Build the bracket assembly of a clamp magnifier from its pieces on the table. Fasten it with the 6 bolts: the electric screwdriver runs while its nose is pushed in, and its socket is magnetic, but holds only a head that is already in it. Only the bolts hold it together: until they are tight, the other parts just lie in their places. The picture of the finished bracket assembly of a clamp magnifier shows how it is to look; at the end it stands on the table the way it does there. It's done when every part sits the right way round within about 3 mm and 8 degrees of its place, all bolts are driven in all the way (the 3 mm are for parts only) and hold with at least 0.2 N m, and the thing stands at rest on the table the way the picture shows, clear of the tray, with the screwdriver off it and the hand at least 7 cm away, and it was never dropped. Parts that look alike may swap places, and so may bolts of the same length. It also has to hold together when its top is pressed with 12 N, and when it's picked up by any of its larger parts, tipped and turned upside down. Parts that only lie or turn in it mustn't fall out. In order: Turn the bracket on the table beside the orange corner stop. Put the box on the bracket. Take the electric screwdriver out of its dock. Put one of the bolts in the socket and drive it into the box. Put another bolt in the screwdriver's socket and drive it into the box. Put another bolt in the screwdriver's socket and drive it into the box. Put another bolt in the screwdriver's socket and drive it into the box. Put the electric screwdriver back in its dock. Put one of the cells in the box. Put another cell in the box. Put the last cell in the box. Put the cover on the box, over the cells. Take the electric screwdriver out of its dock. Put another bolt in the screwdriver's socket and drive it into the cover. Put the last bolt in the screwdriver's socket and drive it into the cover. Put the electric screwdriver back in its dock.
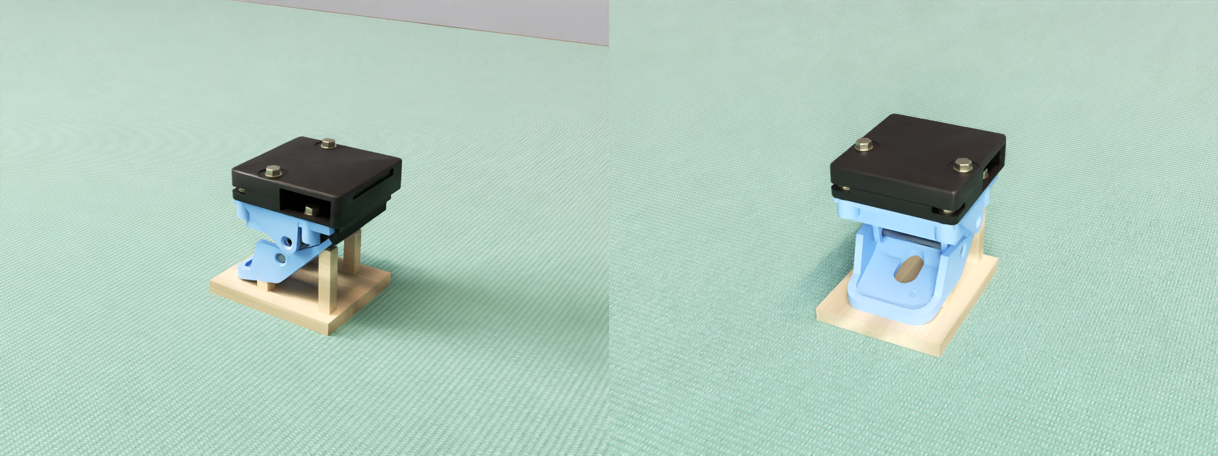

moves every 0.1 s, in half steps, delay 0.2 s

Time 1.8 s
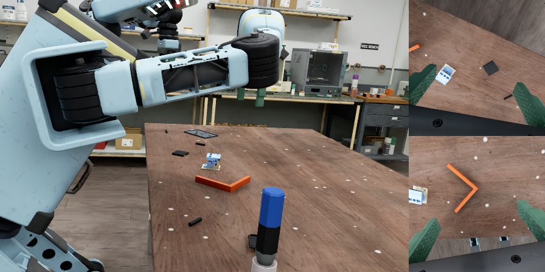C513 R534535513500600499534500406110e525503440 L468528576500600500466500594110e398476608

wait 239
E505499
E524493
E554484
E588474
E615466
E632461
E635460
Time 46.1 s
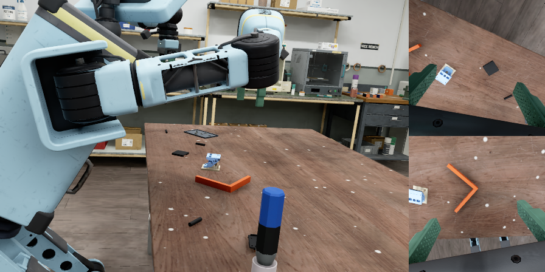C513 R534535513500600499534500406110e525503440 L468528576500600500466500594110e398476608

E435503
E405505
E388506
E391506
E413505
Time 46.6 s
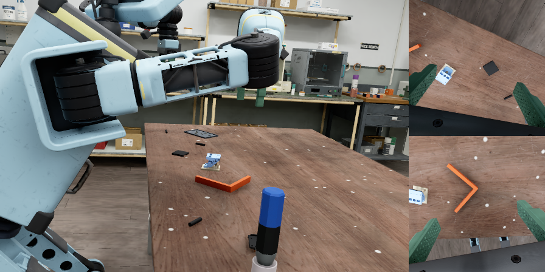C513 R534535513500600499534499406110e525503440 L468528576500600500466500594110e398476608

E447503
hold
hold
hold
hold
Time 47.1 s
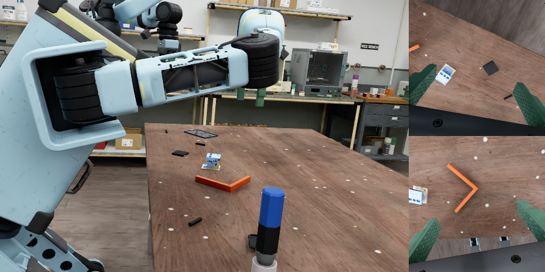C513 R534535513500600499534500406110e525503440 L468528576500600500466500594110e398476608

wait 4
B500502500
B501505500
B502510500
B502515500
B503520500
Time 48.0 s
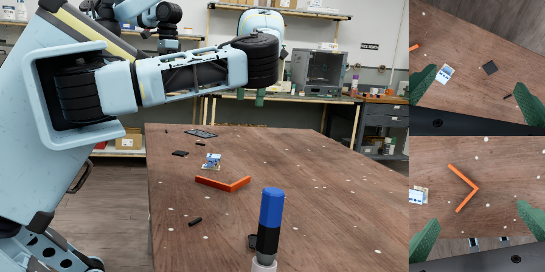C513 R534535514500600500534500406110e524503441 L468528578500600500466500594110e397476609

B504524500
B504528500
B504531500
B505532500
B505534501
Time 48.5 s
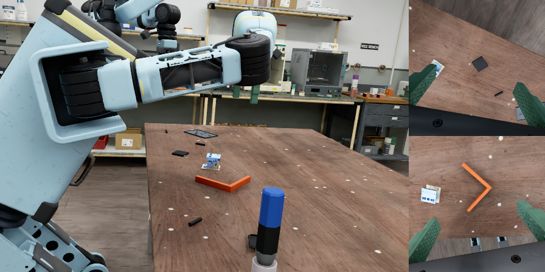C513 R532535525500600500534500406110e522503453 L466528589500600500466500594110e395476621

B505535501
B506537500
B506536500
B505535500
B505533500
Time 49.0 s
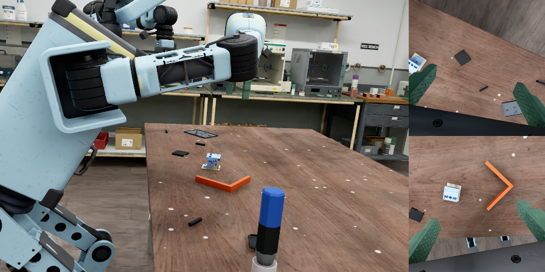C513 R528535547500600499534500406110e519503472 L461528610500600500466500594110e391476640

B505531500
B504529500
B504525500
B503521500
B503517500
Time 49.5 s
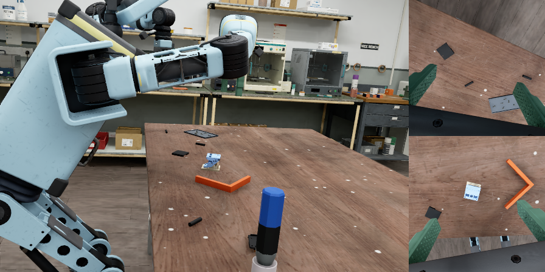C513 R524535564500600499534499406110e515503490 L458528628500600500466500594110e388476658

B502513500
B501508500
hold
hold
hold
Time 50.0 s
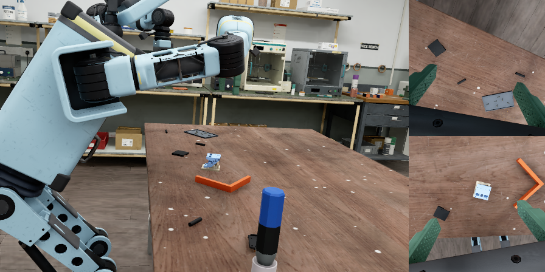C513 R523535572500600499534499406110e513503498 L457528635500600500466500594110e386476666

hold
hold
hold
hold
hold
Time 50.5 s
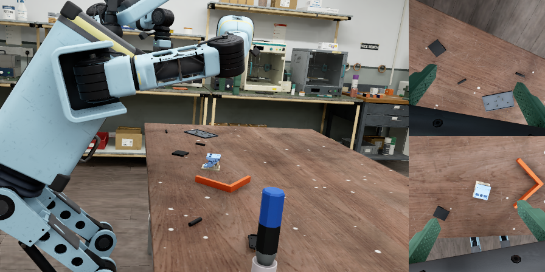C513 R523535571500600499534500406110e513503498 L457528635500600500466500594110e386476666

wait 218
R501500498
R501502496500502500500e500492494
R501506485500506500500e501484479
R502510469500510500500e503482463
R505520449500518500500
R509524433500526500497
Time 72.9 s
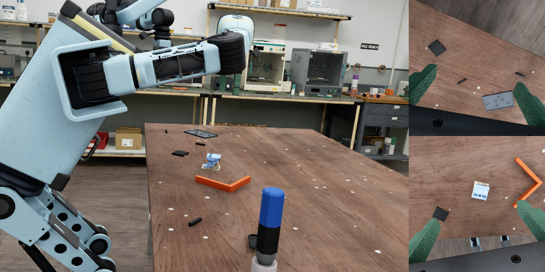C513 R523536569500600499531499405110e513501496 L457528635500600500466500594110e386475666

R512530419500530500500
R511536410500534500497e506516406
R508536405499536502500
R508534401499536502496
R507536403500536500500
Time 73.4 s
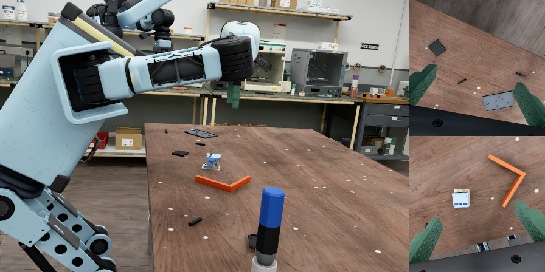C513 R525544551500600500508500400104e516504476 L457528635500600500466500594110e386476666

R508534405500536500497
R509532408499534502500e476516413
R511530410499534502497
R511530410500534500500
R510532406498534499496
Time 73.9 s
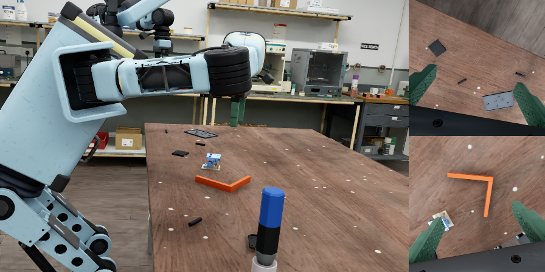C513 R528554521500600500470500405094e512510449 L457528635500600500466500594110e386476666

R510530406498534499500
R509532408500534500497
R511534408500534500500
R511534408499534502496e447512439
R511532410499534502500
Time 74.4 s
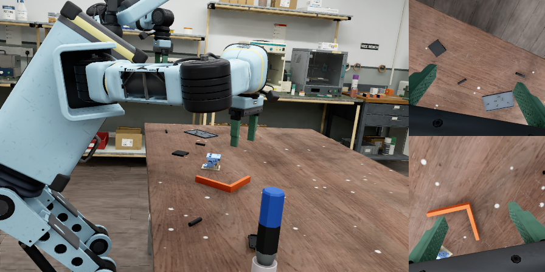C513 R531563496500600500441500420087e500516428 L457528635500600500466500594110e386476666

R511532410500536500497
R509534408498536499500
R509532408498534499497
R509532408500534500500
R511532408500534500497
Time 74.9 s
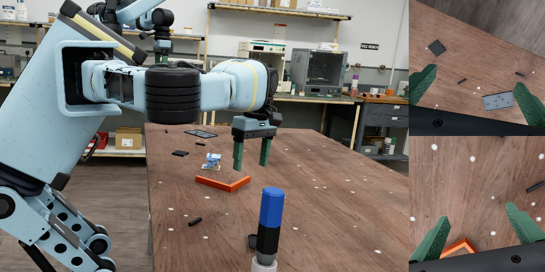C513 R534572470499600500417499444077e485520413 L457528635500600500466500594110e386475666

R512532407498534499500
R510536406500536500500
R508540412500536500500
R505542421498534499500e469512485
R504544436498532499500
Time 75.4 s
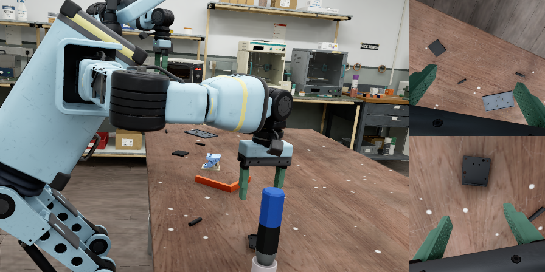C513 R537582445499600501403499475074e472522404 L457528635500600500466500594110e386475666

R506546453501530498500
R505540474501524498500
R501532490500516500500
R499518497500508500500
R500508500500504500500
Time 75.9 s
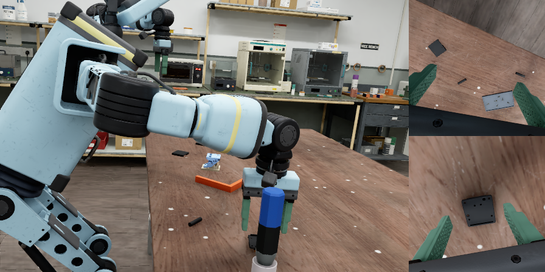C513 R538593432499600501400499502074e467524402 L457528635500600500466500594110e386476666

hold
hold
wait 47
L502502501
L504504501499500497500
L506506502
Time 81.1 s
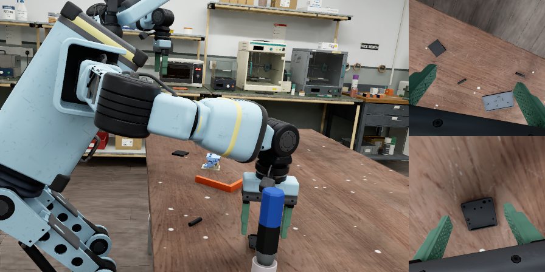C513 R538595432499600501400499505074e468524402 L457528635500600500466500594110e386476666

L508506503498502495500e496500501
L509508503496502494500
L511510504496502492500e496504501
L515514505496502492500
L517514506497502490500e493504502
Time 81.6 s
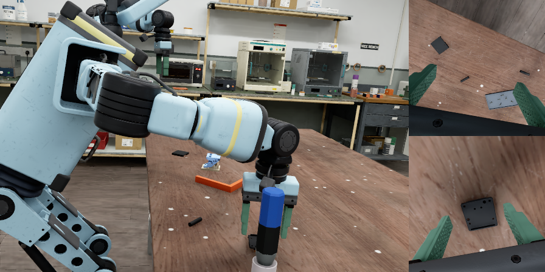C513 R538595432499600501400499505074e468524402 L459530635504600497467504594110e385477667

L518516509495502490500e491504501
L518516509496502488500e490506503
L520518509496502486500e490508505
L522520510495504485500e490508503
L524522511495504485500e490510505
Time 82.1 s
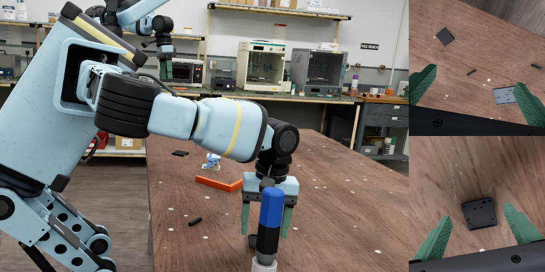C513 R538595432499600501400499505074e468524402 L464534637514599494470510595110e384478667

L525520513496504482500e490512505
L527520514496504482500e487512506
L527522514497504480500e488512504
L527522514497506478500e485514505
L527522514495506477500e485514505
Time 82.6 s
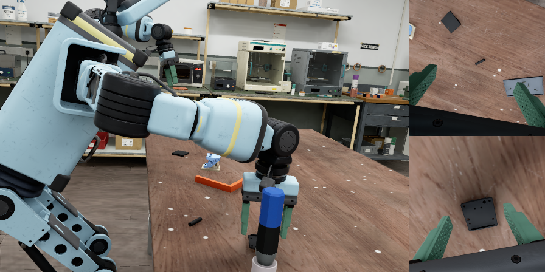C513 R538595432499600501400499505074e468524402 L471540641529595488476519595110e381481669

L526524516495506477500e487514506
L526522516499508474500e487516506
L527522514499508474500e485518505
L524520515499506472500e485520505
L523520514500506470500e485520507
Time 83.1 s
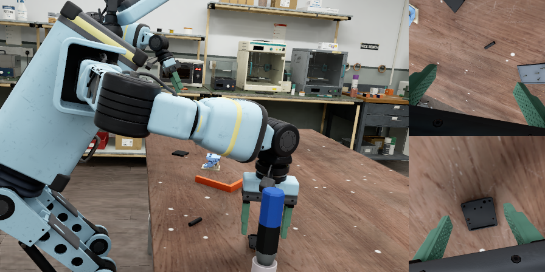C513 R538595432499600501400499505074e468524402 L478546645549586483488526596110e377485670

L521518512502508471500e485518505
L519518511502508471500e487520506
L516514510502508469500e485522505
L514512507503508467500e485522505
L511514506504506465500
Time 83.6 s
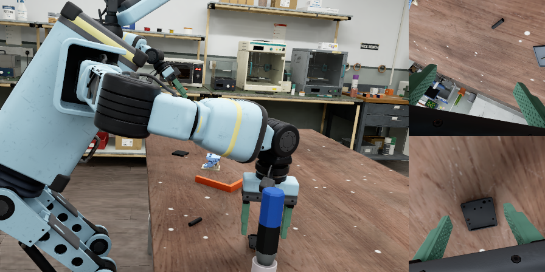C513 R538595432499600501400499505074e468524402 L484551648569569479502527596110e374491672

L508510503504506465500e485524505
L503506499504506463500
L499504497504506463500e488524504
L496502494504504463500
L492498493505504462500
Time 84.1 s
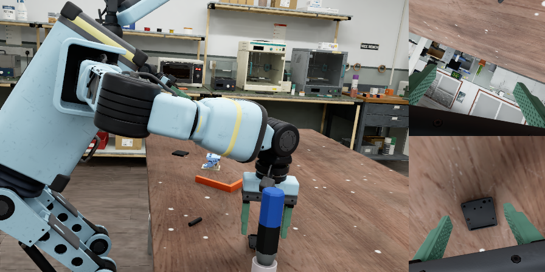C513 R538595432499600501400499505074e468524402 L486554649587544476517520597110e370496673

L486496491506502460500e487534506
L481492487504502459500
L476490485504500459500e490532503
L470486483504498459500
L466480484504496459500e492532504
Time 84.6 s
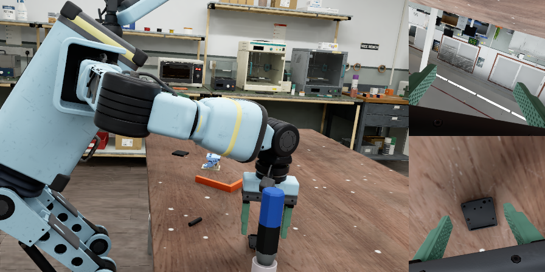C513 R538595432499600501400499505074e468524402 L482553646596510475525507597110e367505675

L461480484502494458500
L455480484500492458500e496536505
L448480486498490459500
L443474488498488459500e497532501
L438474491497484461500
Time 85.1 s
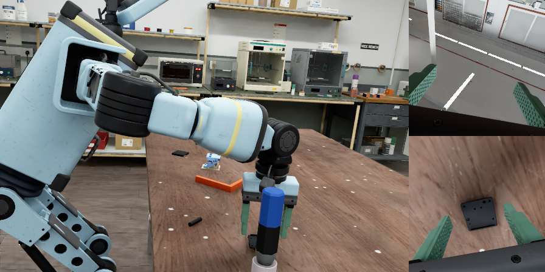C513 R538595432499600501400499505074e468524402 L471548642594472480519496598110e365513676

L432472493495482460500
L427474497492480461500e499534502
L423478502490478462500
L420484504483480464500
L434492487468502463500
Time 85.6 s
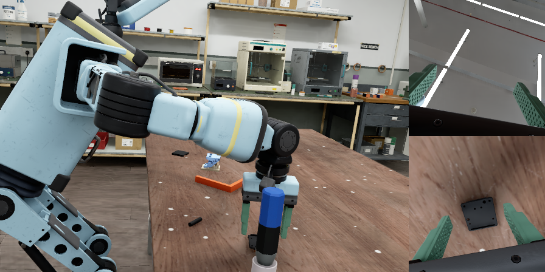C513 R538595432499600501400499505074e468524402 L452541640579439498500497600110e365521676

L462474444470542453500
L479452410488570445500
L477446403507576443500e545548505
L466456403519576445500
L456466402526576445500
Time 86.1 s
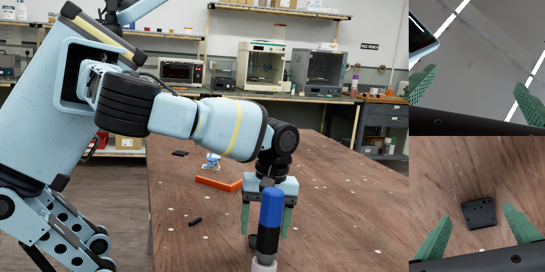C513 R538595432499600501400499505074e468524402 L439533627548412494531511594110e370535677

L452482409532570452500
L449498416538564454500
L451514423541558455500
L454528431547552457500
L460540439551546459500
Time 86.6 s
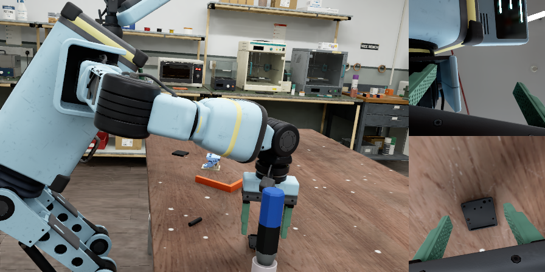C513 R538595432499600501400499505074e468525402 L426528603487411457577464552110e383545678

L466548446553540459500
L474556455550536460500
L477562464548532460500
L481566474544530458500
L487568483544528460500e551508488
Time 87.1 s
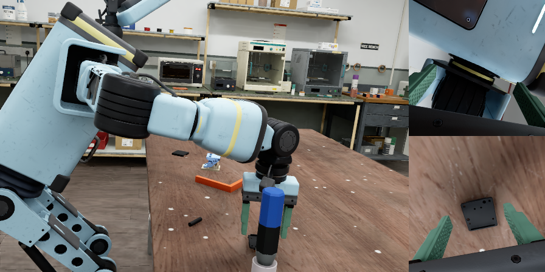C513 R538595432499600501400499505074e468525402 L416540588437451440564424495110e399549677

L498570489544524460500
L507570492544520460500
L517568495542516460500
L526566499542514460500e550496486
L536562500541510462500
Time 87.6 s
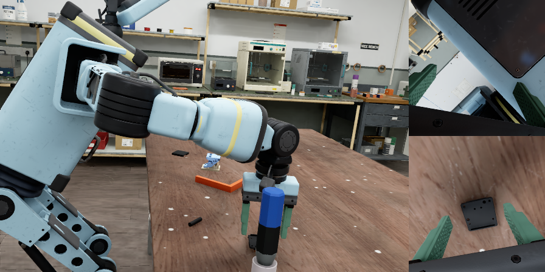C513 R538595432499600501400499505074e468524402 L415559585414504448527418449110e414550674

L544556501539506463500
L550550503535504461500
L552544503533502461500e541490485
L556538503532498463500
L561530502530496464500
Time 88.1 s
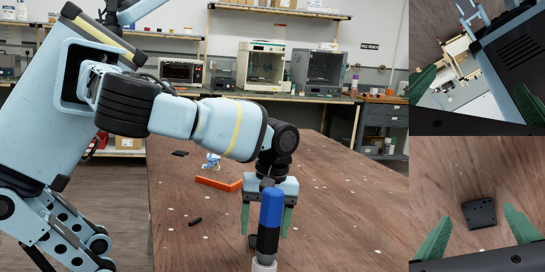C513 R538595432499600501400499505074e468524402 L426575585422552465495439421110e427547669

L563524501528496463500
L562520499525496464500e532488482
L562514499520494467500
L562510499518492468500
L559506500518492468500
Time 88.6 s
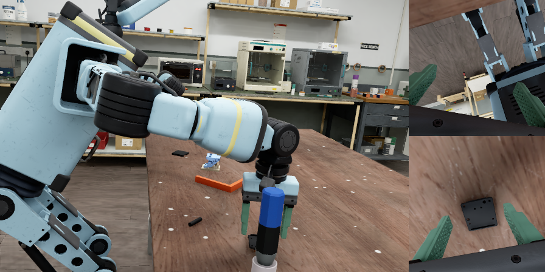C513 R538595432499600501400499505074e468524402 L443583585446582481482466408110e438544665

L558500499517492470500
L554498496514494473500
L550496496511494474500e522492485
L546494497511492476500
L542490496508494477500
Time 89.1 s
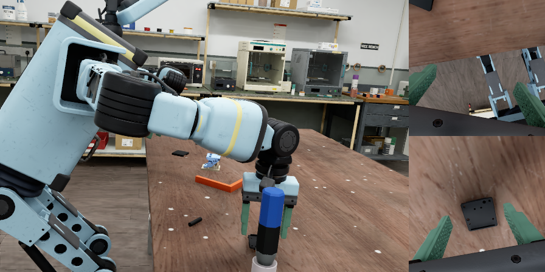C513 R538595432499600501400499505074e468524402 L459583584472596492482486403110e445539660

L540490495507494479500
L534492495506494483500
L529492497505496485500
L524492498503496486500
L520492497502496488500
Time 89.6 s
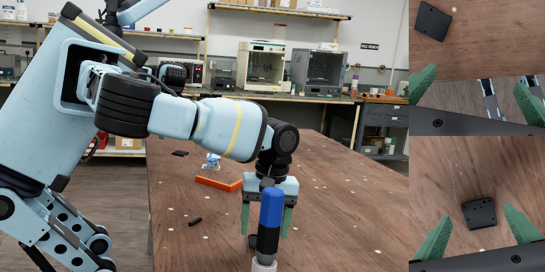C513 R538595432499600501400499505074e468524402 L470581583491600498486497401110e450536657

L516492497503498492500
L511496498502498494500
L507498498
hold
hold
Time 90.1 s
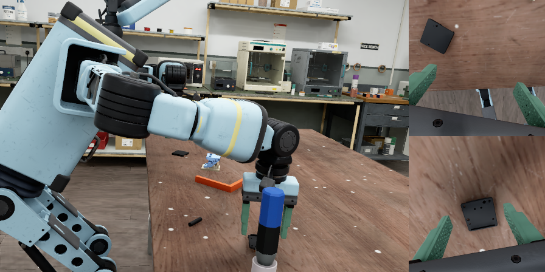C513 R538595432499600501400499505074e468524402 L475579583500600500489500401110e452534655

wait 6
L502500501
L504500499
L512502496501500498494
L523502489
L541502481500500500489
L561502473
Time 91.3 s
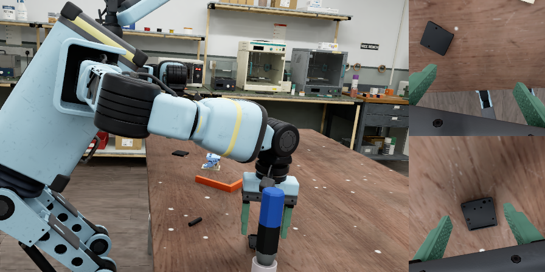C513 R538595432499600501400499505074e468524402 L476579582500600500489500401104e452534655

L576502465500500500487
L584504460
L582508461501500498493
L573512467
L565516472
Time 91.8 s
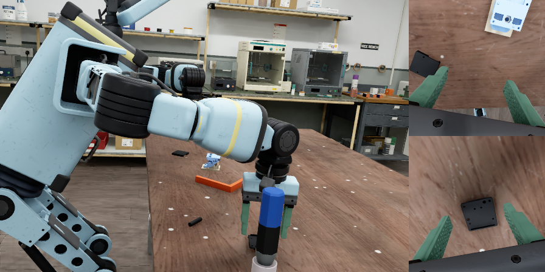C513 R538595432499600501400499505074e468524402 L491580575500600500489500401080e461534643

L556522473
L547524476
L531520484
L518512491498500499503
hold
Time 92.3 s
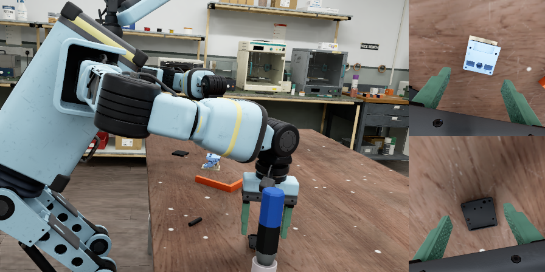C513 R538595432499600501400499505074e468524402 L509585567500600500489500401073e468535630

L503500499
L501500498501500498495
hold
hold
hold
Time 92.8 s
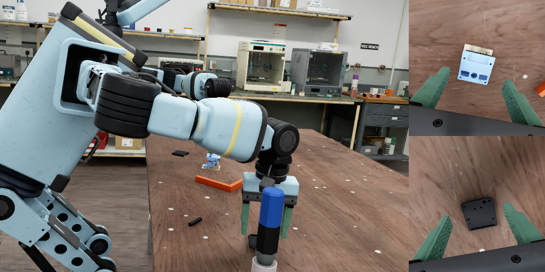C513 R538595432499600501400499505074e468524402 L513587565501600500489500401070e469536628

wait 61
L502502501
L501504503500500500503
L501510503
L503518503499502502492
L504524501
